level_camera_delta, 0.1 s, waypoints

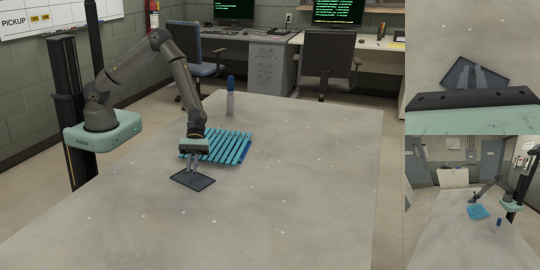R -51 677 1148, -10 60 -80, -99 0 13, 11. Base. Camera 725, -1 42 91, 100 2 0

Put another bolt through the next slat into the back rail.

R499516494498493500500 B500500500
